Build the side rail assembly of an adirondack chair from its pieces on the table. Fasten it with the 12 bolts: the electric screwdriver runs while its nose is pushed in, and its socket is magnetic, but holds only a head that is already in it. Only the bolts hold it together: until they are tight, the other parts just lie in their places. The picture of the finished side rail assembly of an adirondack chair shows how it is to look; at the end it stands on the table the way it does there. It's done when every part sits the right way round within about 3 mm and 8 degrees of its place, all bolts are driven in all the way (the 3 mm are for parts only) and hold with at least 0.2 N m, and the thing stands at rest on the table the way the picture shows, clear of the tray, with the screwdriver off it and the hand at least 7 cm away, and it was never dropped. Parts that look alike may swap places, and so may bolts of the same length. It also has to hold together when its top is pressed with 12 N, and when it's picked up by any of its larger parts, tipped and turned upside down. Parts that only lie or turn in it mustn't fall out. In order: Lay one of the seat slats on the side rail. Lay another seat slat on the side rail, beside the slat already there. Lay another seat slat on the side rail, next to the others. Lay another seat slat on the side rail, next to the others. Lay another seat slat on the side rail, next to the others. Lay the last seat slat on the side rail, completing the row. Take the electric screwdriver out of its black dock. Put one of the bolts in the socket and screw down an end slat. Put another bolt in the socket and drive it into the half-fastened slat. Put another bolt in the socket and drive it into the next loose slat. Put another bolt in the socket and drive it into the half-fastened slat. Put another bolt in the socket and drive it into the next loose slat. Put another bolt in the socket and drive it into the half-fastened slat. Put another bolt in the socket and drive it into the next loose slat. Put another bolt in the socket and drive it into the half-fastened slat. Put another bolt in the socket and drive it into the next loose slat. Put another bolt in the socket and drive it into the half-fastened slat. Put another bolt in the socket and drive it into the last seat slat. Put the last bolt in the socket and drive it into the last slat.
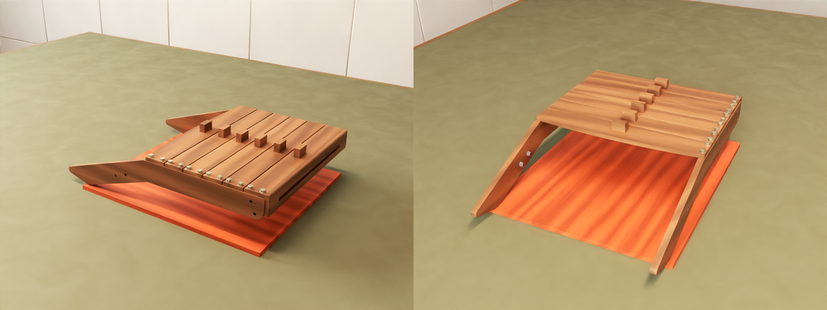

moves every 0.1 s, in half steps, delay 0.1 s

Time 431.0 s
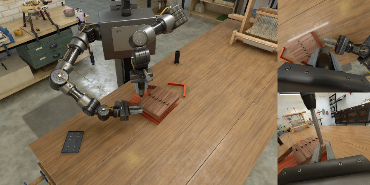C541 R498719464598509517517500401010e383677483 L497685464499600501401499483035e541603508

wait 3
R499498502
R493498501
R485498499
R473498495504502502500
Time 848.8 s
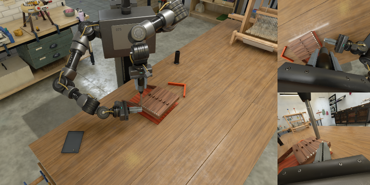C541 R497719464598508517517500401002e381698495 L497681465500600500401500483035e541598509

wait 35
L501500498
L500506491
L500510487
L499512488
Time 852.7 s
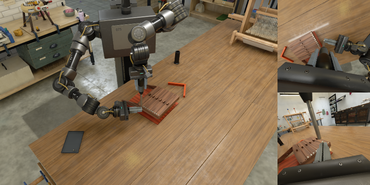C541 R497719464598508517517500401002e381698495 L497681464500600500401500483035e541598509

L501510494
L501506498
L502504501
L500506500
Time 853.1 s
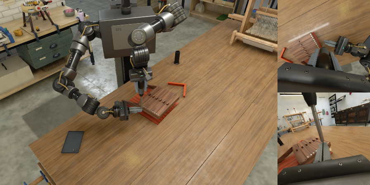C541 R497719464598508517517500401002e381698495 L497683463500600500401500483035e540600508

L500510500
L500510500
L499510502
L499508502
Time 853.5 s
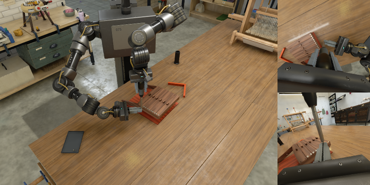C541 R497720464598509517517501401002e381698495 L497685463500600500401500483035e540601507

L499508502
L501508503
L502508501
L502508501
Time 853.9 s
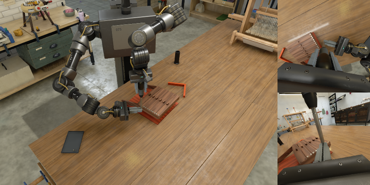C541 R497720464598509517517501401002e381697495 L497685463500600500401500483035e540601507

hold
hold
hold
hold
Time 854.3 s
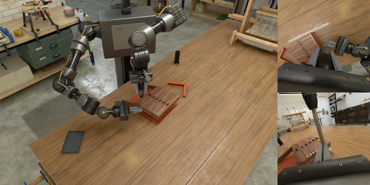C541 R497719464598509517517501401002e381698495 L497686463500600500401500483035e540601507

L500502500
L502498501
L500496500
L501496503
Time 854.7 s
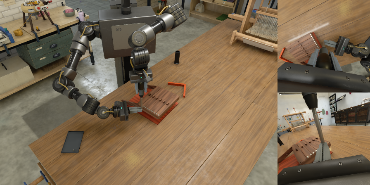C541 R497719464598509517517500401002e381698495 L497685463500600500401500483035e540601507

L499498502
hold
hold
hold
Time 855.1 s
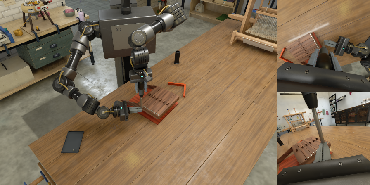C541 R497719464598508517517500401002e381698495 L497685463500600500401500483035e540601507

hold
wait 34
R500498500500500500514
R500498500500500500508
hold
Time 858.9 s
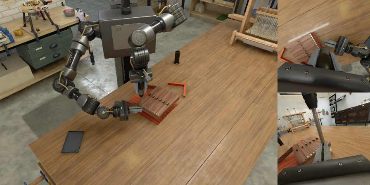C541 R497719463598508517517500401012e381698495 L497685463500600500401500483035e540601507

hold
hold
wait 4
R497500501
R491500500
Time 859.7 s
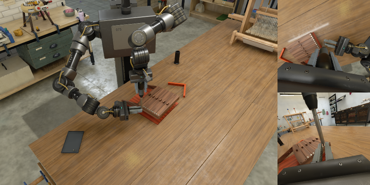C541 R497719463598508517517501401010e381698495 L497685463500600500401500483035e540601507

R481500497502500501500
R472498494504502502497
R460498490511502508503 L500500509
R450500487522504514504 L499502520
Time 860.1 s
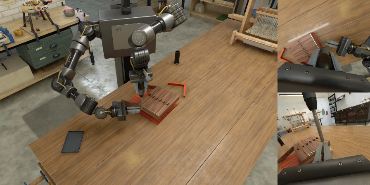C541 R494719463598509516516502401004e379697496 L497685463500600500401500483035e540601507

R512498502495500497500 L501496498
R533498511487498491500
hold
hold
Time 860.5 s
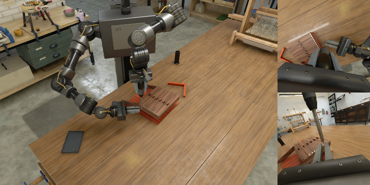C541 R494719463598509517516502401008e379697496 L497685463500600500401500483035e540601507

R499500502
hold
L499498502
hold
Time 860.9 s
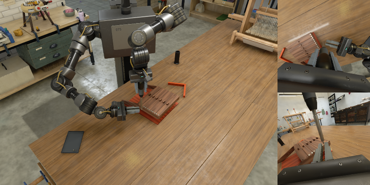C541 R494719463598509516516502401008e379697496 L497685463500600500401500483035e540601507

R498500499502500501500 L501500503
R458504485525506518500 L497506528
R410508466555512538500 L492514562
R391508453572518552500 L492520584
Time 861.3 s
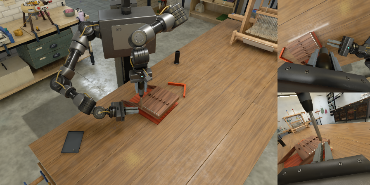C541 R490720461598514515514512402008e378696496 L497686466500600500401500483035e541601507

R409508458575522551500 L492520587
R429508462571526549500 L495518574
R434510463569530548500 L497516562
R432510462567534549500 L498512546
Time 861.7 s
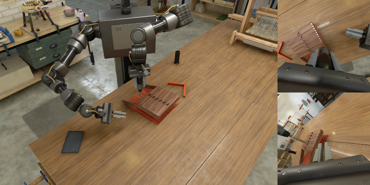C541 R472721453591538514488558420008e369685494 L495690481500600500401500483035e548602507

R430512465563538547500 L498508533
R427510463561544548500 L499502520
R428510464557546546500
R429508462555550545500
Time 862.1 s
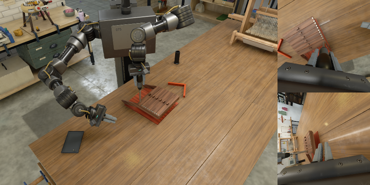C541 R459723446580559512450575457008e369676490 L495692487500600500401500483035e550603507

R429508462553554546500
R431508463549558544500e512440477
R429508462545562544500e513428475
R429506462540564544500e514424478
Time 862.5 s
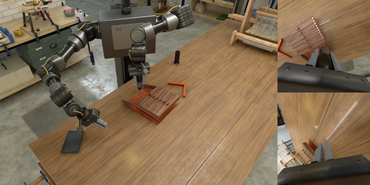C541 R447725439566575510425566500008e371668486 L495692487500600500401500483035e550603507

R429506462537566542500e520430479
R428506462532568542500e524434481
R426504461529572543500e531438480 Le500494504
R425504462526574541500e536446483
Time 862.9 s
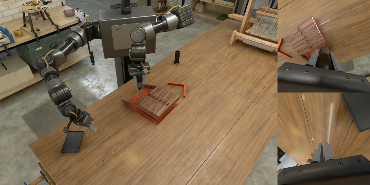C541 R431726431543590506423534554008e374654482 L495692487500600500401500483035e550602507

R428504462520576540500e543454482
R427506463515576540500e544462485
R429506462512576538500e550470483
R434516467507570533500
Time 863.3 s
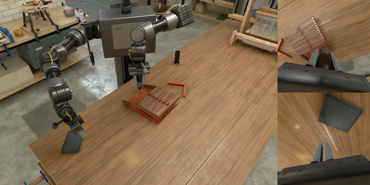C541 R417727424521598502454508588008e381645479 L495692487500600500401500483035e550601507

R445520471505562530500e550502486
R458534480501548523500 Le501496498
R470542484500534518500
R482546491499522511500 L500496500
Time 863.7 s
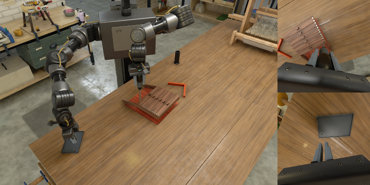C541 R407732419504600500490500600008e390644476 L495691487500600500401500483035e550603508

R492552498
R496540498
R500526500
R502514501
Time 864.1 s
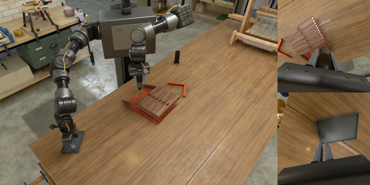C541 R405740418500600500497500600008e395650475 L495692487500600500401500483035e550602507

hold
hold
hold
hold
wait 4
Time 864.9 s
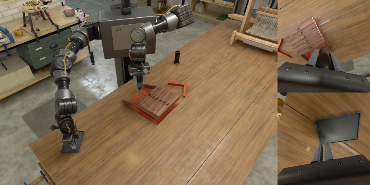C541 R405742418500600500497500600008e395651475 L495692487500600500401500483035e550602507

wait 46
R499504502500502500500 L500502500
R499512502500504500500 L501506498
R499522502500508500500 L500512496
R502528501500508500500 L499518493
R502530501500508500500 L501518494
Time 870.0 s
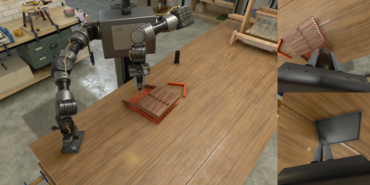C541 R405743418500600500499500600008e395653475 L495693486500600500401500483035e550603507

R502528501 L500514496
R499522502 L501508498
R499516502 L500508500
R500508500 L500506500
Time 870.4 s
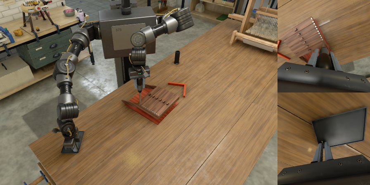C541 R405749418500600500503500600008e397657475 L495696485500600500401500483035e550605506

R502506501 L499504502
L500504500
hold
hold
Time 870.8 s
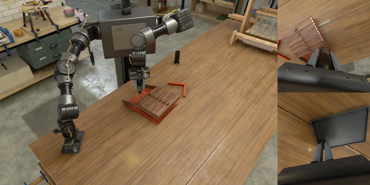C541 R405750418500600500503500600008e398658475 L495698485500600500401500483035e549606505

L499498502
hold
hold
hold
L502498501
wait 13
R500500500500500500497
L499500502
L499502502
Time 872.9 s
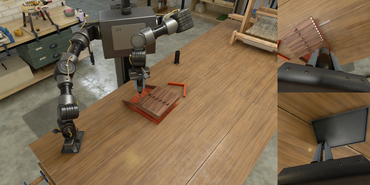C541 R405750418500600500503500600008e398658475 L495698485500600500401500483035e550606505

R500500500500500500497 L499504502
L500504500
L502504501
L502504501
